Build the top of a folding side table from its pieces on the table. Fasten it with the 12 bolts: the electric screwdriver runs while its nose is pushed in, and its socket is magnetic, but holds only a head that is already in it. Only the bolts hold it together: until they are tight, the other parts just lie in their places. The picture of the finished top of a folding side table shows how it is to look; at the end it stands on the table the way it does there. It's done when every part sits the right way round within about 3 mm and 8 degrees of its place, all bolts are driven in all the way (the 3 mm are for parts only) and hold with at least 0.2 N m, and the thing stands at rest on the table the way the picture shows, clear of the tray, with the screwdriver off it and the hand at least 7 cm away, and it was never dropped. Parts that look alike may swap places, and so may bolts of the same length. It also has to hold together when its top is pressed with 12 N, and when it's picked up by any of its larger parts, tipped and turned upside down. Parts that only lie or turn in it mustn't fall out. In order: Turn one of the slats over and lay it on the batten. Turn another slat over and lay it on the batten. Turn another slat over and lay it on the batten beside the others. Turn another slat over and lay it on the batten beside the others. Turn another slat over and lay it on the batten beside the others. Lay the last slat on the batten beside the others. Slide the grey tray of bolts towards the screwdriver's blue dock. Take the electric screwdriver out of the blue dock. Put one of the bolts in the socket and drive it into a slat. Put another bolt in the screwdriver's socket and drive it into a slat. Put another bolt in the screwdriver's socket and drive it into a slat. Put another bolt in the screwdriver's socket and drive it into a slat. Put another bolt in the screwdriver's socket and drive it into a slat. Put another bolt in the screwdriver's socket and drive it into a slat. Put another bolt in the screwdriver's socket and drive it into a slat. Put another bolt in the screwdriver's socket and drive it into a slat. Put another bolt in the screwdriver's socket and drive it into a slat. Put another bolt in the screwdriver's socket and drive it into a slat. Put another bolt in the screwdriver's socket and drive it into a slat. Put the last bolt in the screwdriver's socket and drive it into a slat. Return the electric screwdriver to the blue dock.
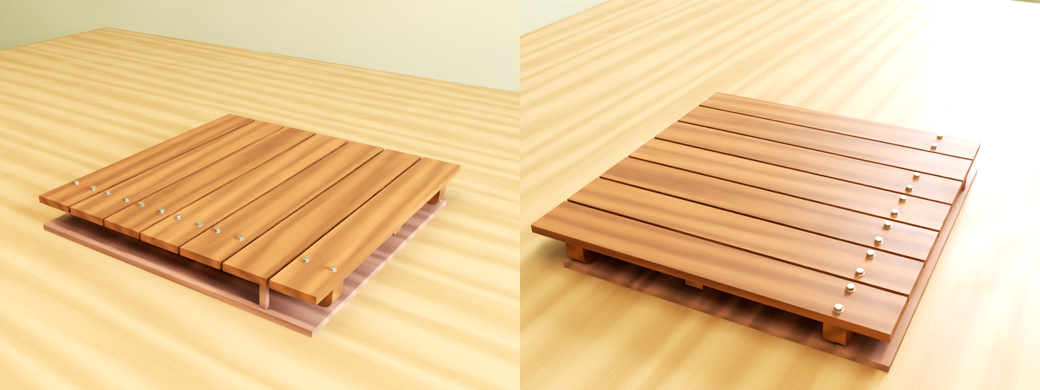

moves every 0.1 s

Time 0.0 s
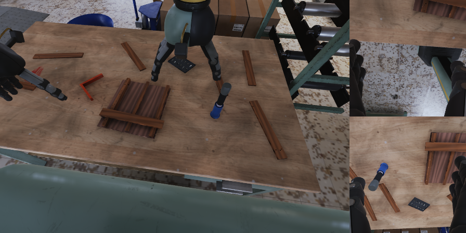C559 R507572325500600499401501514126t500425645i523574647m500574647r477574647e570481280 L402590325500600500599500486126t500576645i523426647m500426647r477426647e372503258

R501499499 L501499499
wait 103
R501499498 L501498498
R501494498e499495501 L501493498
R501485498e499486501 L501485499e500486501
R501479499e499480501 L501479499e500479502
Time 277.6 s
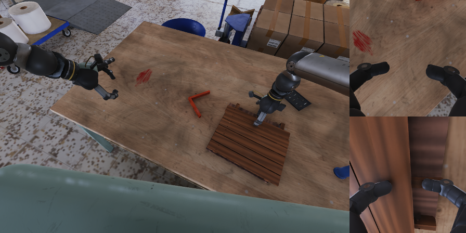C559 R601670349492599487551515584044t500466630i523603629m500528631r477603629e620565293 L444618358556576533529520406049t500534629i523397629m500468631r477398629e359556273

Rt500489500
R500498499t500496499
R500496499t500504499
Rt500507499
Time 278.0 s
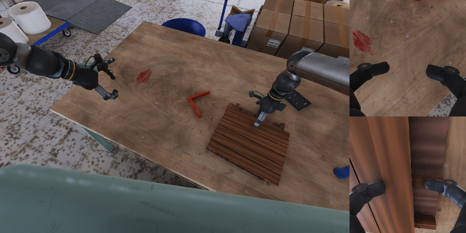C559 R601669349492599487551515584051t500462629i523603629m500531631r477603629e620565293 L444618358556576533529520406049t500534629i523397629m500468631r477398629e359556273

R500498499
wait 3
Rt500501500
hold
R501499499
hold
R500499499
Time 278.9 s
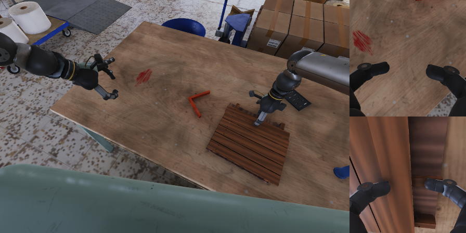C559 R601669349492599487551515584046t500467629i523603629m500531631r477603629e620564293 L444618358556576533529520406049t500534629i523397629m500468631r477398629e359556273

hold
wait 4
R499499497502500499500
R498499496503500498500t500499500m500501499
R498499494505500497500
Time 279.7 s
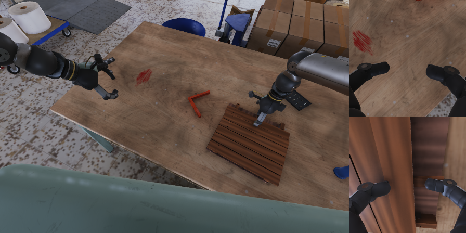C559 R601669348493599489552513585046t500467629i523603629m500531631r477603629e622564291 L444618358556576533529520406049t500534629i523397629m500468631r477398629e359556273

R498499493506500497500
R498500493506501497500m500501500
R498501494505501497500
R498503495504500497500
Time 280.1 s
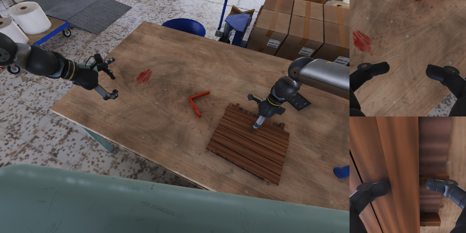C559 R600669346498600498553503585048t500467629i523603629m500532630r477603629e626564286 L444618358556576533529520406049t500534629i523397629m500468631r477398629e359556273

R499504497
R500505498
R500499499
hold
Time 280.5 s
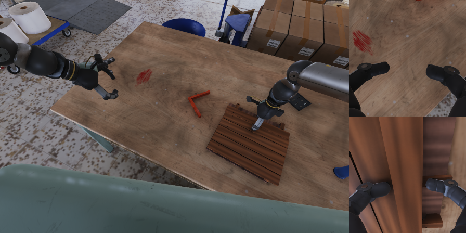C559 R599670346500600500552501585048t500467628i523603629m500532630r477603629e627564286 L444618358556576533529520406049t500534629i523397629m500468631r477398629e359556273

hold
hold
Rt500500501
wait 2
R501500499
Rt500499501
Rt500503500m500496500
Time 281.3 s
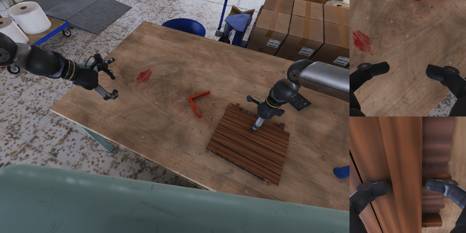C559 R600670346500600500552501585048t500466629i523603629m500532630r477603629e627564286 L444618358556576533529520406049t500534629i523397629m500468631r477398629e359556273

Rt500504500m500495500
hold
Rt500498500m500495500
Rt500497501m500495500
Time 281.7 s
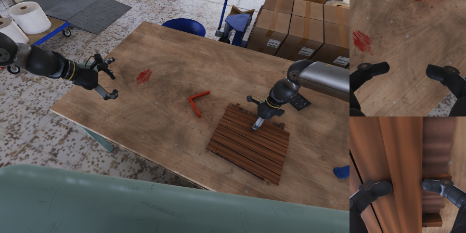C559 R600670345500600499552501585040t500469629i523603629m500527630r477603629e627564286 L444618358556576533529520406049t500534629i523397629m500468631r477398629e359556273

Rt500502500i500499501m500499500r500499501
Rt500505500i500495504m500497499r500496504
Rt500506500i500494505r500494505
Rt500505499i500494505m500497499r500494505
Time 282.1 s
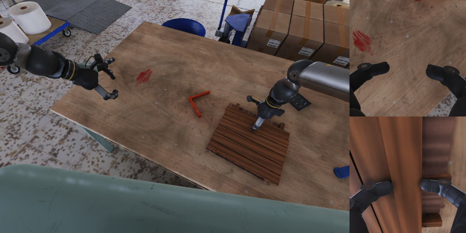C559 R600670345500600500552501585035t500471629i523599632m500525630r477600631e627564286 L444618358556576533529520406049t500534629i523397629m500468631r477398629e359556273

Ri500494505r500494505
Ri500494505r500494505
Ri500493505m500496499r500494504
Ri500496503r500498501
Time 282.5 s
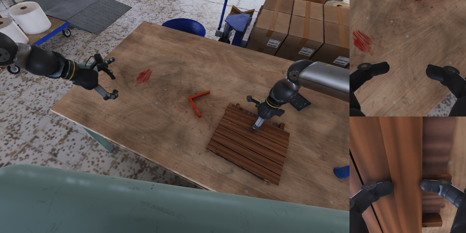C559 R600670345500600500552501585035t500472629i523592638m500525630r477591638e627564286 L444618358556576533529520406049t500534629i523397629m500468631r477398629e359556273

Ri500499501
Ri500499500r500497501
Ri500500499r500495503
Ri500501499r500495503
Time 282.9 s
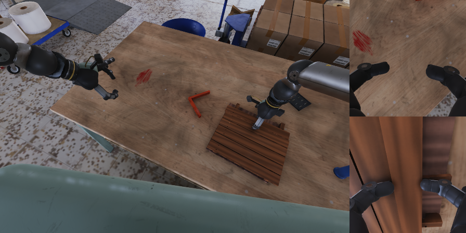C559 R600670345500600500552501585035t500472628i523590639m500525630r477589639e627564286 L444618358556576533529520406049t500534629i523397629m500468631r477398629e359556273

Ri500497502
hold
hold
Ri500498501
hold
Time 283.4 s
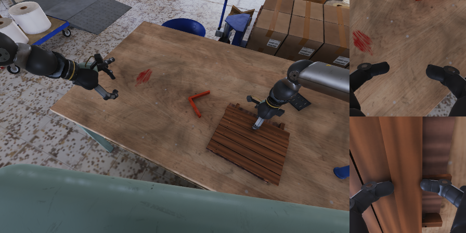C559 R600670345500600500552501585035t500472629i523587641m500525630r477587640e627564286 L444618358556576533529520406049t500534629i523397629m500468631r477398629e359556273

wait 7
R502500499
R503500499
R503500499
R502500499
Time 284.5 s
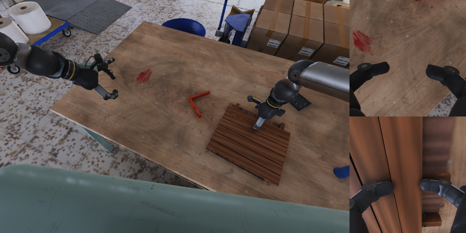C559 R600670345500600500552501585035t500472628i523587641m500525630r477587640e627564285 L444618358556576533529520406049t500534629i523397629m500468631r477398629e359556273

R503500499
hold
Rt500503500
Rm500495498
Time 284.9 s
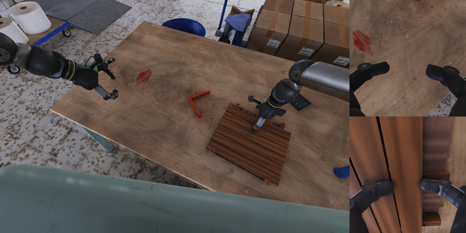C559 R601670345500600500553501585035t500472628i523587641m500525631r477587640e627564285 L444618358556576533529520406049t500534629i523397629m500468631r477398629e359556273

hold
hold
Re501516495
hold
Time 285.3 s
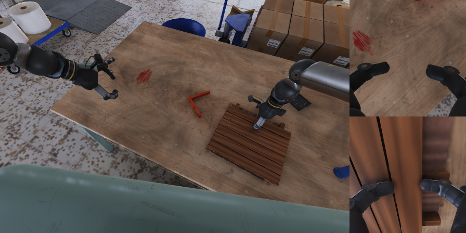C559 R601669346500600500552500585035t500472629i523587641m500525630r477587640e628567284 L444618358556576533529520406049t500534629i523397629m500468631r477398629e359556273

hold
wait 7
R501500498
hold
hold
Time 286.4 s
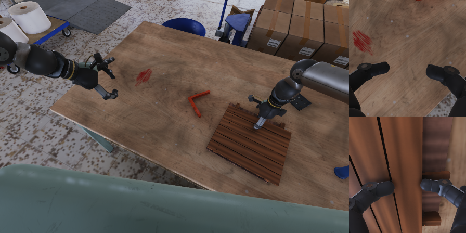C559 R601669345500600499552501585035t500473629i523587641m500525630r477587640e628568284 L444618358556576533529520406049t500534629i523397629m500468631r477398629e359556273

hold
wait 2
Re499505499
hold
R501500499
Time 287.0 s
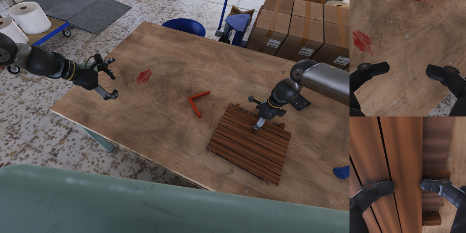C559 R601670345499600499553501585035t500473629i523587641m500525630r477587640e628569283 L444618358556576533529520406049t500534629i523397629m500468631r477398629e359556273

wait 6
Rt500502500m500497499
Rt500501500m500499500
Rt500499500m500501500
hold
Rt500498500m500502500
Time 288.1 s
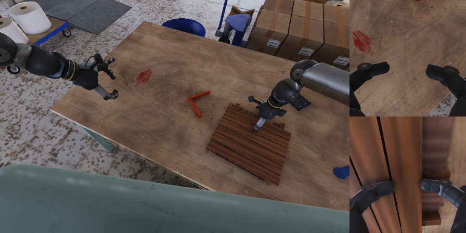C559 R601670345500600499553501585035t500472629i523587641m500525631r477587640e628569283 L444618358556576533529520406049t500534629i523397629m500468631r477398629e359556273

Rt500497500i500501499m500503500r500501499
Rt500494500m500505500
Rt500493500
Rt500494501
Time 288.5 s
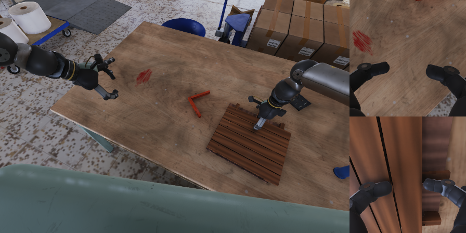C559 R601670345500600500552501585042t500469629i523587640m500529631r477588640e628569283 L444618358556576533529520406049t500534629i523397629m500468631r477398629e359556273

Rt500495501
hold
hold
R500499499
R500497499t500499501
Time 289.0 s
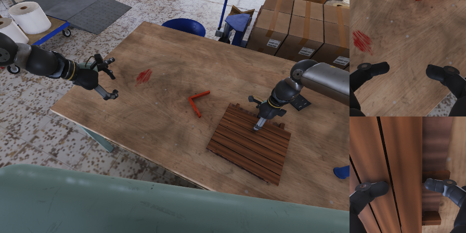C559 R601670345500600499552501585048t500464629i523588640m500531631r477588639e628569283 L444618358556576533529520406049t500534629i523397629m500468631r477398629e359556273

R500496499
Rt500502500i500506497r500505497
Rt500503500i500509494r500510494
Ri500511492r500511492
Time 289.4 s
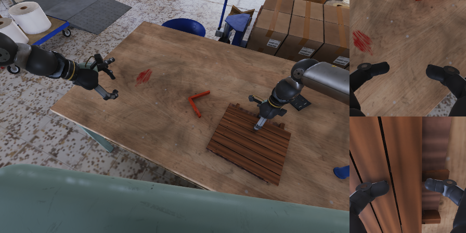C559 R601669345500600500552500585047t500466629i523595636m500531631r477595635e628569283 L444618358556576533529520406049t500534629i523397629m500468631r477398629e359556273

Ri500505496r500508494
Ri500508493r500504496
hold
Ri500504496
Ri500504496r500507494
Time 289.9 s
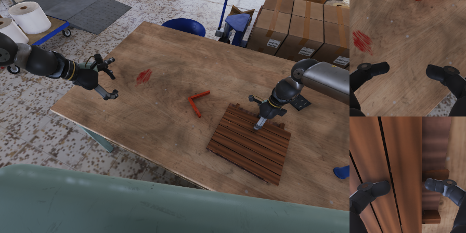C559 R601669345500600500552500585046t500467629i523599632m500531631r477597634e628569283 L444618358556576533529520406049t500534629i523397629m500468631r477398629e359556273

Ri500503498
Ri500502498r500504496
Ri500504496
hold
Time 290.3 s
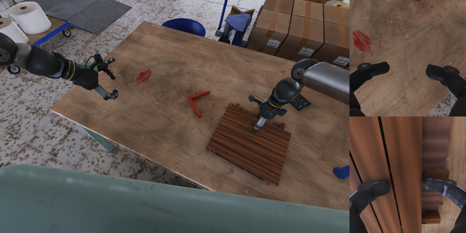C559 R601669345500600500552500585046t500467629i523600631m500531631r477602630e628569283 L444618358556576533529520406049t500534629i523397629m500468631r477398629e359556273

Ri500502498
hold
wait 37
R500497499 L496500500500501502500
R500494499m500501500 L491502501501502504500
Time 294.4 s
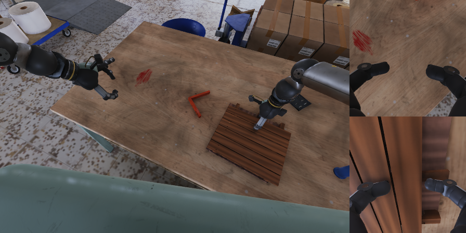C559 R601669345500600500552501585046t500467629i523602629m500531631r477602629e628569283 L443618358555577533528520406049t500534629i523397629m500468631r477398629e359556274

R500488499 L484506504502504507500
R500483499 L475511506502505510500
R499478499501500501500 L467515509503507513500
R499473498e506485496 L461518510503509516500
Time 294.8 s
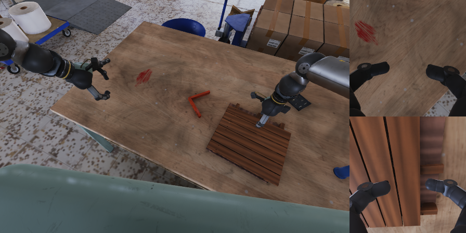C559 R601662345499600500552500585047t500467629i523602629m500531631r477602629e630566282 L432623361546583532517527405049t500534629i523397629m500468631r477398629e359556275

R497468496504500504500e511479488 L458519510502511517500e504504513
R494465494507500507500t500499500 L457519511501511518500
R492464493511500510500 L457518512501511518500
R490468490512500512500 L457522510500511517500
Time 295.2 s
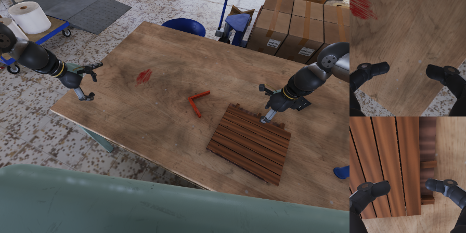C559 R598647343490599511553496585047t500467629i523602629m500532631r477602629e637559271 L413632366529592527494530405049t500534629i523397629m500468631r477398629e361558280

R489466491513500513500 L457520511500511517500
R489467491513500513500 L457520512499512517500
R490469491512500513500 L458520512498512517500
R491471492512500512500 L458520512498512517500
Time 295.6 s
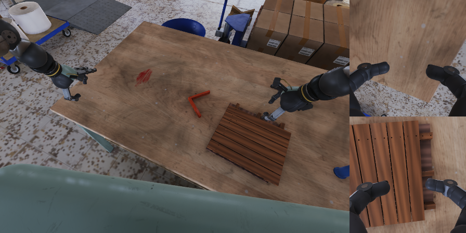C559 R593633340473592529554490584047t500466629i523602629m500532631r477602629e644557253 L394641372511597522470524408049t500534629i523397629m500468631r477398629e364560287

R492474493511500511500 L460519511497512516500
R493477493509500509500 L462518510497511515500
R494481494507500508500 L466516510497509513500e511502518
R495484495506500507500 L471514509497508511500
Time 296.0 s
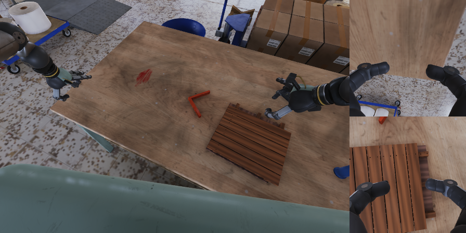C559 R590624338462583540556485582047t500466629i523602629m500532631r477602629e646556239 L379649376495598517453513413049t500534629i523397629m500468631r477398629e369562294

R496487496505500506500 L477510507498507509500
R497490497505500504500 L483508503498505507500
R498493497503500503500 L488505502499503505500
R499496497502500502500 L492503501499502504500
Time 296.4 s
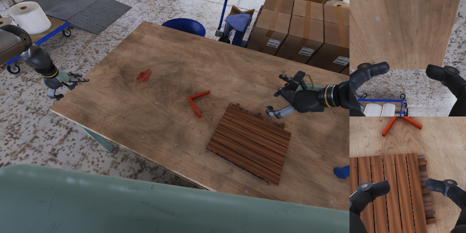C559 R588618337456577547557484581047t500466629i523602629m500532631r477602629e646555233 L369653379484598514443503418049t500534629i523397629m500468631r477398629e372563299

L496501500
R500499499
hold
hold
hold
